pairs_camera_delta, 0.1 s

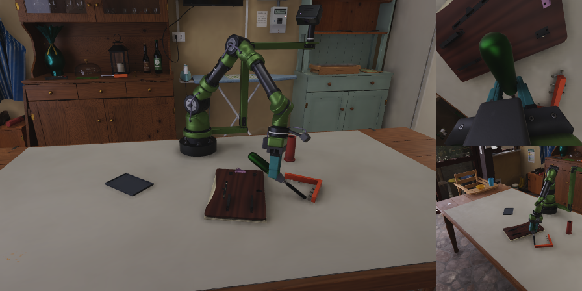R 186 91 972, -7 98 17, 36 -13 92, 32. Camera 507, 0 -93 -36

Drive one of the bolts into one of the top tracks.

position x=+0 y=+0 z=+0 rotation rx=+6.5 ry=+5.0 rz=-1.8 grip=-10
